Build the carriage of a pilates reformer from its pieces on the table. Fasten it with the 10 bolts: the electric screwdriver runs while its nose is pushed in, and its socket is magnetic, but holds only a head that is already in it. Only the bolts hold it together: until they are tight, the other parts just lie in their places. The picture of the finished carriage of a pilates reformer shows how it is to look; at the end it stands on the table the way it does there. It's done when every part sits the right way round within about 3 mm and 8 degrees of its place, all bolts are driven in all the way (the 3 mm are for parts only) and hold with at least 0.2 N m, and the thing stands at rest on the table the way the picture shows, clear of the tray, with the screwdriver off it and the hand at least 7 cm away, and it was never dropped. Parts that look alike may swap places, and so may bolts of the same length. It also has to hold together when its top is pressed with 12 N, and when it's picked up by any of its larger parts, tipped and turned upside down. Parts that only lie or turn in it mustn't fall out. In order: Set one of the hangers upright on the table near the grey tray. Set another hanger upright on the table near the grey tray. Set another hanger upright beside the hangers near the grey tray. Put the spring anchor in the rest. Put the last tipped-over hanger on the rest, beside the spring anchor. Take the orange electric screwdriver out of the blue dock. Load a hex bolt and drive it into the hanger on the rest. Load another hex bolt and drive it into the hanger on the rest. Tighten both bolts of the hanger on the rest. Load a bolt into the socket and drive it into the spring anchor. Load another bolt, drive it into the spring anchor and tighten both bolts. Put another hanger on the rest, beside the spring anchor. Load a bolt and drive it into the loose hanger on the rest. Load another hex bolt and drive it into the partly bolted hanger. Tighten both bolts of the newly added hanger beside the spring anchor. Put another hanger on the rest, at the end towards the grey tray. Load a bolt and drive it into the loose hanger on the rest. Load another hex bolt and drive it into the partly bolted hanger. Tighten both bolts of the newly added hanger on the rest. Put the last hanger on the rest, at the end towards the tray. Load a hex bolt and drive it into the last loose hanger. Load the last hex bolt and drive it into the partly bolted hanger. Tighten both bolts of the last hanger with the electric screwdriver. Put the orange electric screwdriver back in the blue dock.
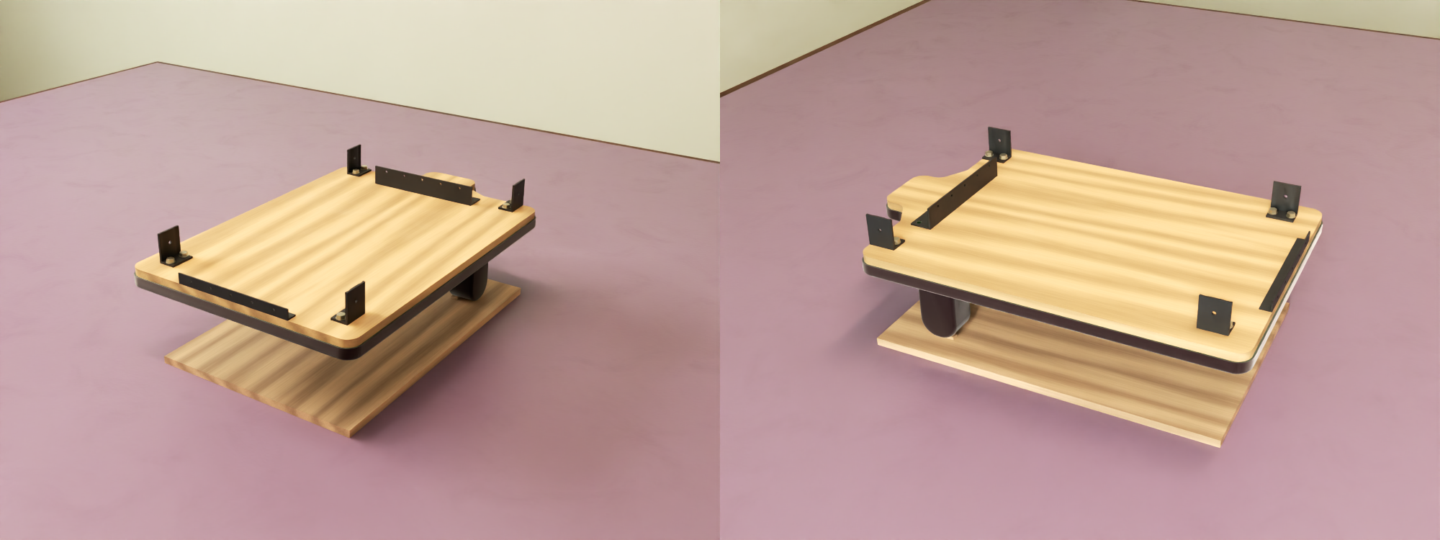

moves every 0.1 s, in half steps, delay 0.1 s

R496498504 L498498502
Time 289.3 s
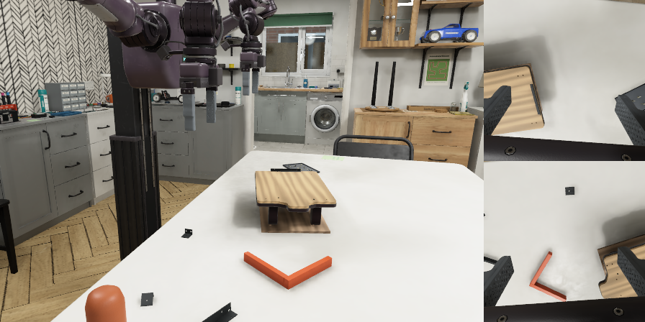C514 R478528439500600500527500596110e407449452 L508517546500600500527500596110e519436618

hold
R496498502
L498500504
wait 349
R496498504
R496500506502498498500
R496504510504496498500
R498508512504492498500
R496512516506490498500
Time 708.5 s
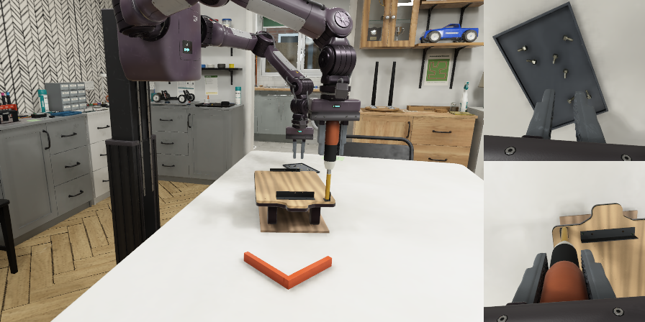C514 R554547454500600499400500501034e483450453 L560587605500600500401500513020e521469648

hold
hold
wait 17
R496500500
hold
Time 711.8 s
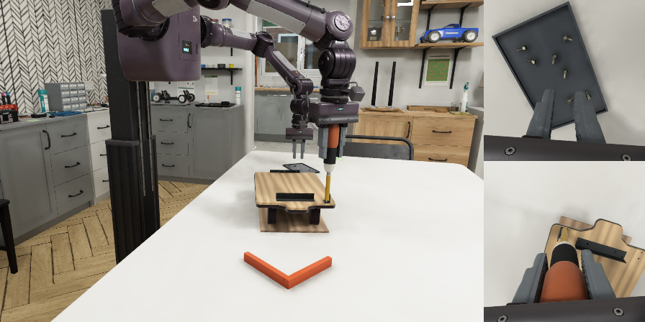C514 R554549454500600499413499451034e484452454 L560587605500600500401500513020e521470648

R496510498502430500500
R496510498502430500500e504512502
R496510500500430498500
R496510500500430498500e504512502
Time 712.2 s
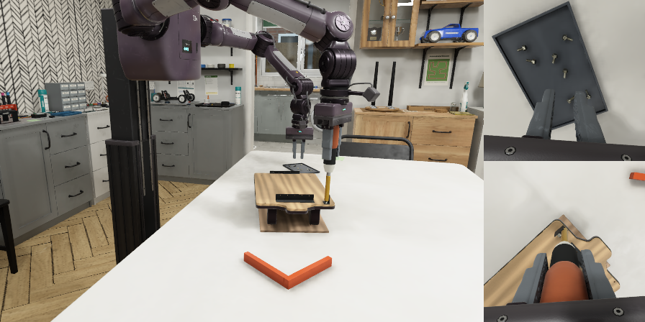C514 R554549454500600500449500414034e484452453 L560587605500600500401500513020e521469648

R496508500500430500500 Le502506496
R496510500500430500500
R496508500500430500500e504506506
R496508498500430500500
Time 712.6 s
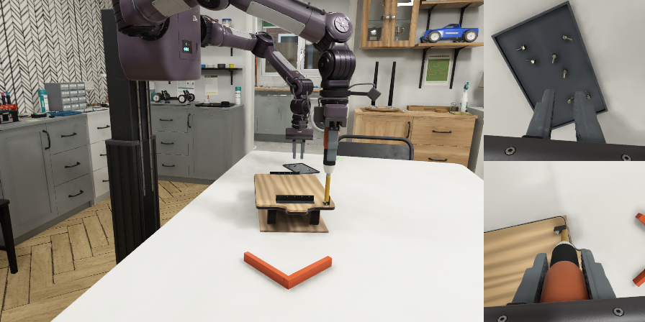C514 R554550454500600499499499400034e484452454 L560587605500600499401500513020e521470648

R494508498500430500500e504510502
R494506498500430500500
R494510498502430500500e504512504
R496508498500430500500
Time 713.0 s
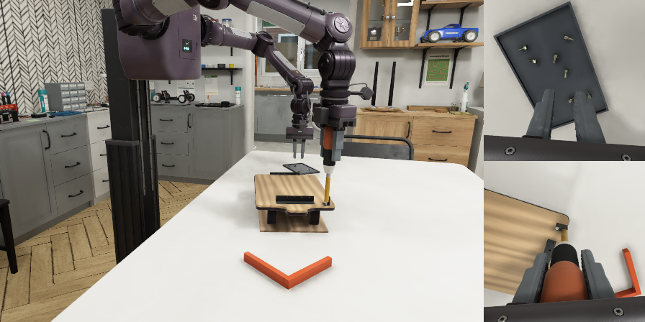C514 R554550454500600500550500413034e484452453 L560587605500600500401500513020e521470648

R496506500500430500500e506510506
R496508500500430500500
R494510498500430500500e506510504
R494508498500430500500
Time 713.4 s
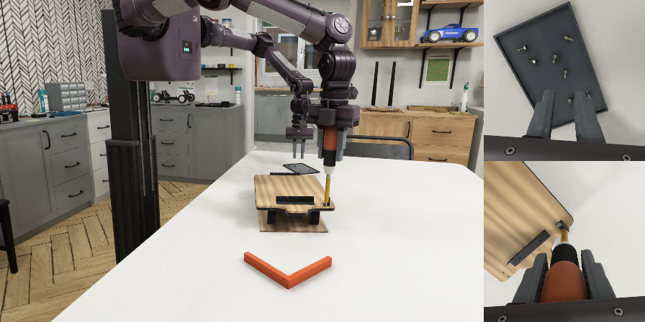C514 R554550455500600500587500450034e484452453 L560587605500600500401500513020e521469648

R496508498500440500500
R496508498500468500500
R496508498
hold
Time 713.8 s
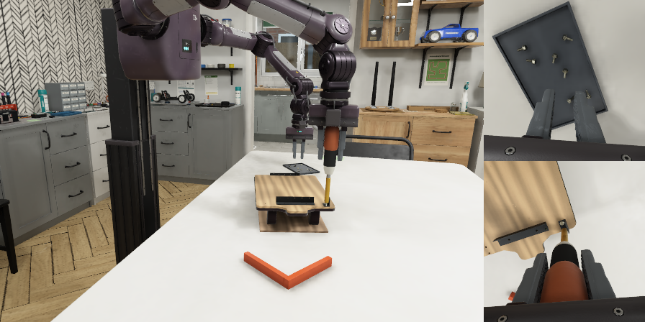C514 R554551455499600500597501475034e484451454 L560587605500600500401500513020e521469648

hold
hold
R496508498
hold
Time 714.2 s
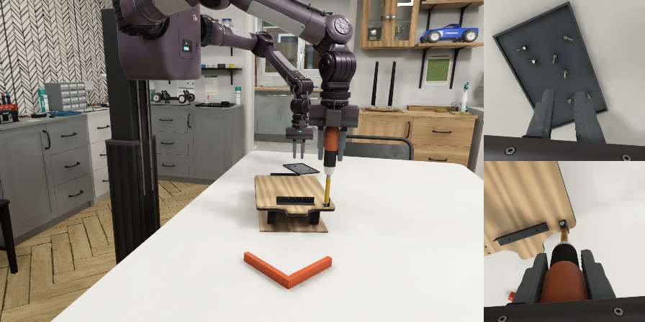C514 R554551455499600501597501475034e484452454 L560587605500600500401500513020e521469648

R494504498
R494492498
R494486498
R496488498
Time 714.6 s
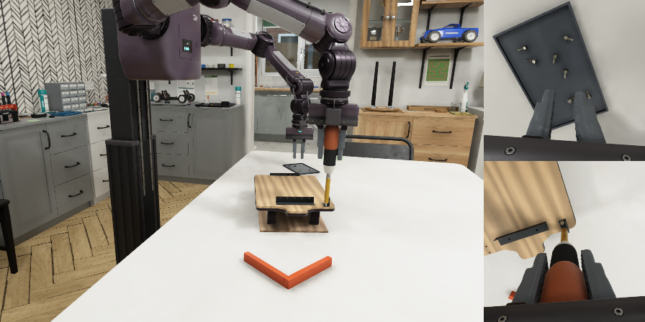C514 R554549455499600501597501475034e484451454 L560587605500600500401500513020e521469648

R496490498
R496490498
hold
hold
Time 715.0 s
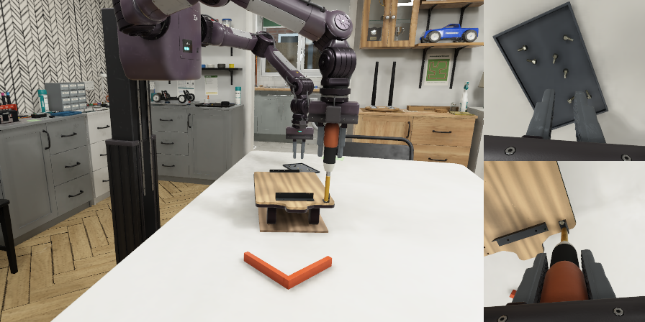C514 R554548454499600501597501475034e483450453 L560587605500600500401500513020e521469648

R498494500
hold
R498496500498498498500
hold
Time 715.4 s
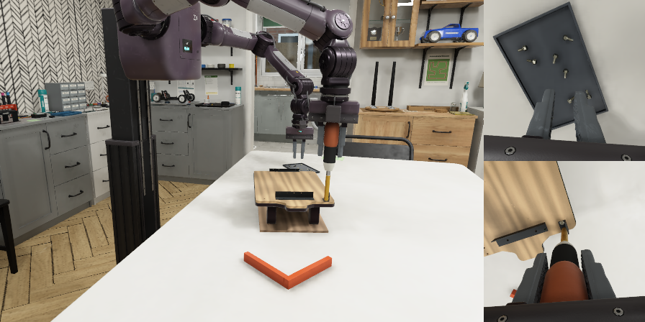C514 R554548455499600501597501476034e484450454 L560587605500600500401500513020e521469648

R498496498
hold
hold
hold
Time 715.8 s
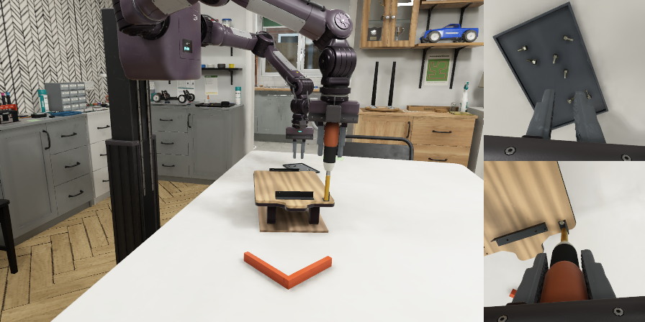C514 R554548454499600501597501476034e483450453 L560587605500600500401500513020e521469648

hold
hold
hold
hold
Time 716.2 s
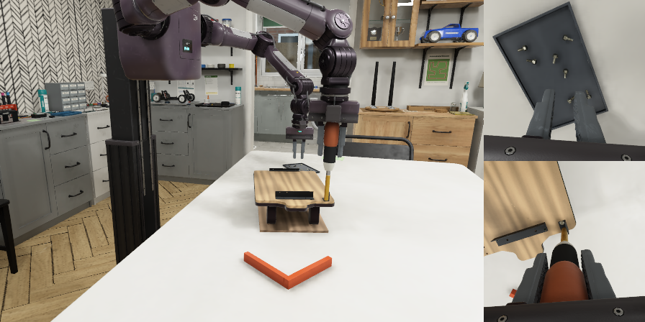C514 R554548454499600501597501476034e484450454 L560587605500600500401500513020e521469648

R498496498498508498500
R496496500498546498500
R496496500498586498500
R496496498500604500500
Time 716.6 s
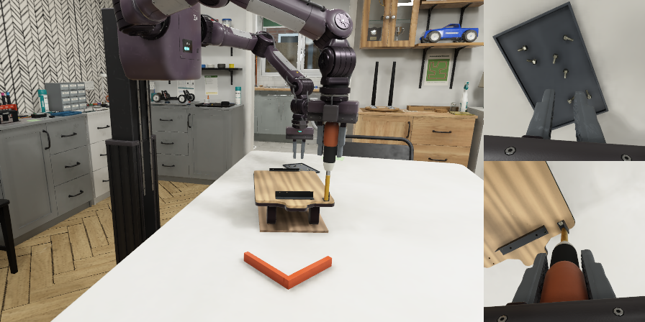C514 R554548455500600500583500445034e483452452 L560587605500600500401500513020e521469648

R496496498500606500500
R496496500498606500500
R496496500498608500500
R494496500500608500500e504512504
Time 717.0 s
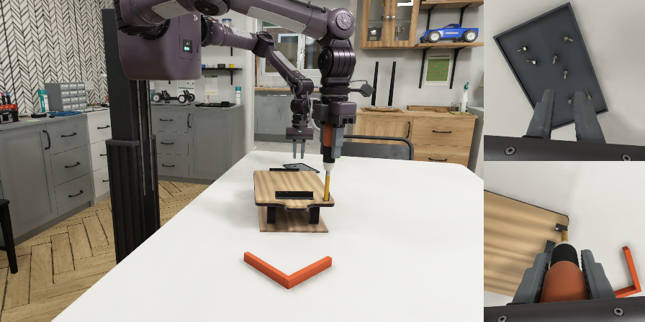C514 R554548454500600500527500404034e482455451 L560587605500600500401500513020e521469648

R494496500500606500500
R496496500500606500500e508504508
R496496498500608500500e508498510
R496496498500608500500e508500510
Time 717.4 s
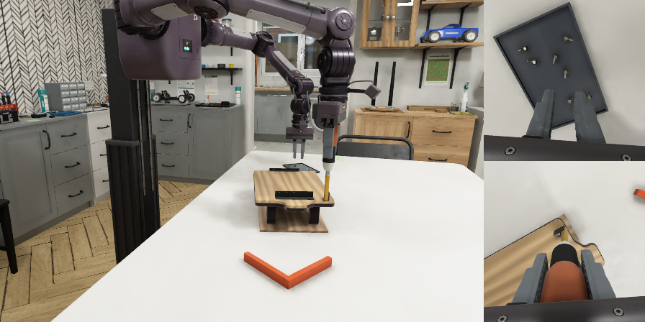C514 R553548454500600500448500414034e482457450 L560587605500600500401500513020e521469648

R496496500498608500500e508502510
R496496500498606500500e508502510
R496496500500606500500e508502510
R496496500500608500500e508500508
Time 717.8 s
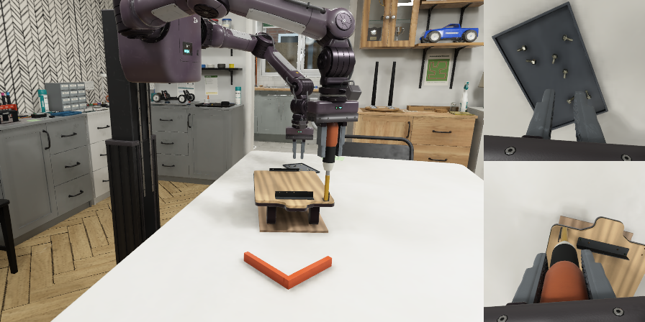C514 R553548454500600499401500489034e482457451 L560587605500600500401500513020e520470649

R496496500498608500500e508502508
R496496500498606500500e508500508
R496496500500608498500e508498508
R496496500498608498500 Le506500490
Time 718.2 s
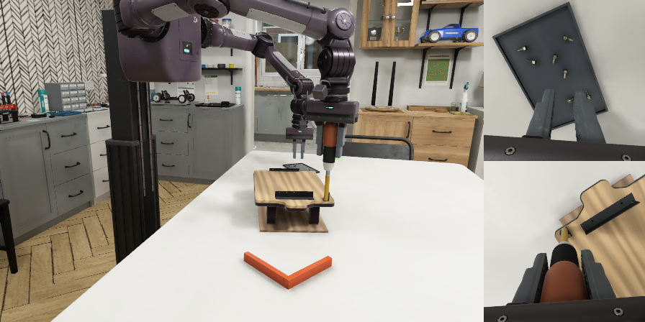C514 R553548454499600499424500565034e482457451 L560587605500600500401500513020e521469648

R496496500498608500500e508500510
R494496500500608500500e508496510
R494496500500608500500e508498508
R496496500500606500500e508500508 Le504504492
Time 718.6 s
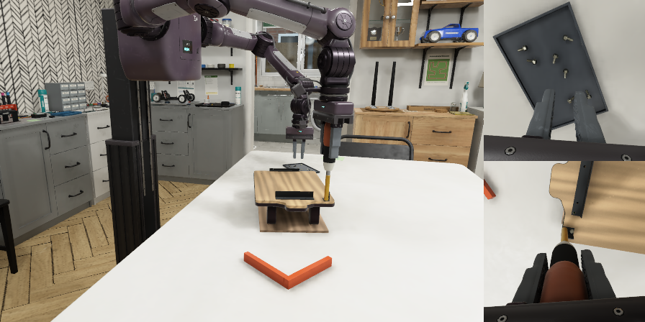C514 R553548454499600500497500600034e482457451 L560586605500600500401500513020e521468647

R496496500500606500500e508504510
R496496502498608500500
R498496502498600500500
R498496500500562500500
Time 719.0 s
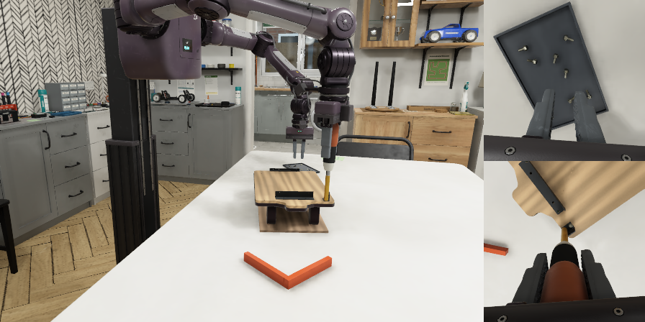C514 R553548454499600500562501578034e482458451 L560587605500600500401500513020e521469648

R496500500
R494510500
R494518500
R494510500500500500500
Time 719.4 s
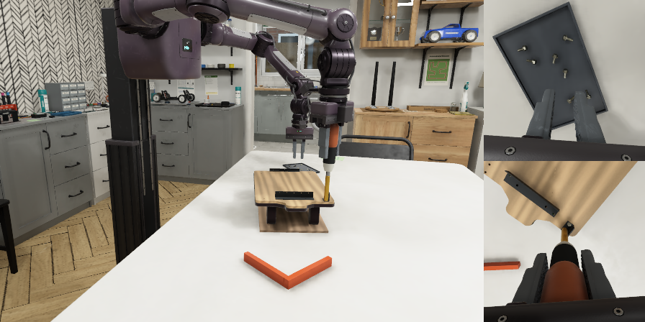C514 R553549454499600500575501566034e482460451 L560587605500600500401500513020e521469648

R496494498
R496492498
R498492500
R496492502
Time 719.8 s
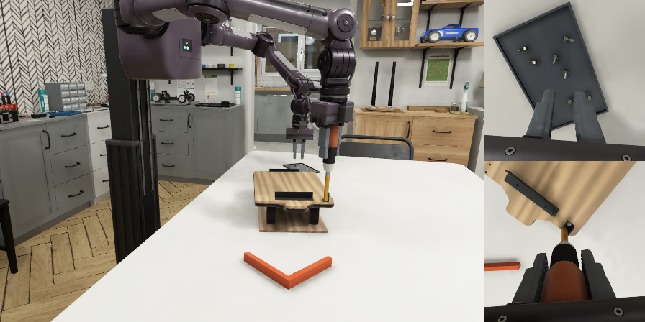C514 R553548454498600501575501566034e482460451 L560587605500600500401500513020e521469648

R496492502498498498500
R496490500500486498500e506490506
R498490498500478500500 Le504506494
R498490500500496500500e508494510
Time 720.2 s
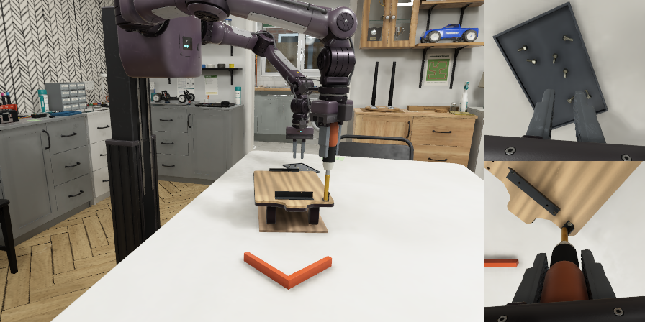C514 R553547454499600500569501572034e482459451 L560586605500600499401500513020e521469648

R496492502500512498500 Le504510498
R496484500498480498500e506480508
R496484500500434500500 Le506498490
R496488500500414500500e508474514
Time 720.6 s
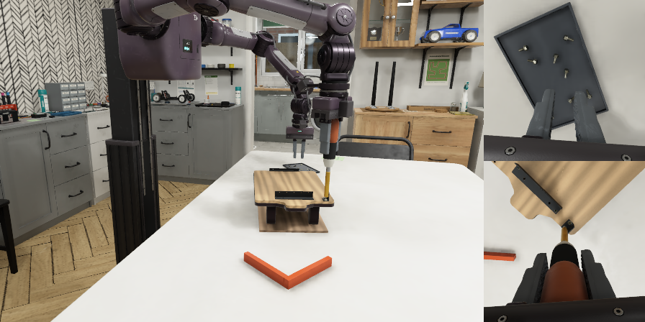C514 R553545454499600500554501584034e482455451 L560586605500600500401500513020e521469648

R494486498500410500500
R496478498500410500500
R492484500500410500500
R490484500500410500500
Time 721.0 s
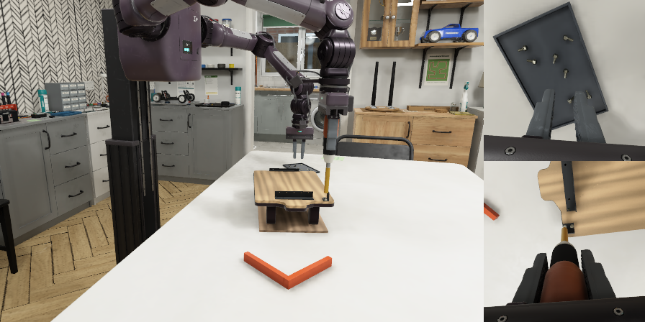C514 R552543454499600499488501599034e481449451 L560587605500600500401500513020e521469648

R490484502500410500500
R490486502500410500500
R488486502500410500500
R490488504500410500500
